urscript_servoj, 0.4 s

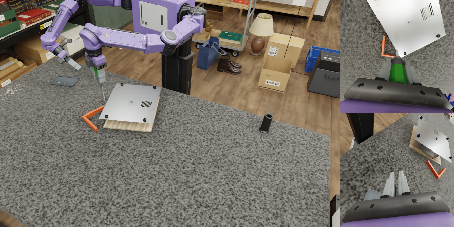R joints 101 54 46 75 3 -89 45, 490 -288 117, -27 68 -68, 52 70 49, 12. L joints 84 11 115 55 -59 -134 80, 624 84 262, -2 -1 -100, 18 98 -1, 33. Torso joints 756. Base. Camera 1252 941 919, -62 -45 -65, -60 80 1
servoj([1.7666, 0.9414, 0.7966, 1.3075, 0.0470, -1.5507, 0.7778]) # right
rq_move(223) # right
servoj([1.4588, 0.1855, 2.0072, 0.9515, -1.0275, -2.3423, 1.3961]) # left
rq_move(165) # left
set_torso([0.756])
set_base([0.000, 0.000, 0.0000])

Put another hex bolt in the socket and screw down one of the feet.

servoj([1.8449, 0.8418, 0.7720, 1.2796, -0.3370, -1.4490, 0.4893]) # right
servoj([1.4956, 0.1464, 2.0217, 0.7086, -1.1385, -2.2694, 1.1503]) # left
rq_move(192) # left
set_base([0.000, 0.000, 0.0001])
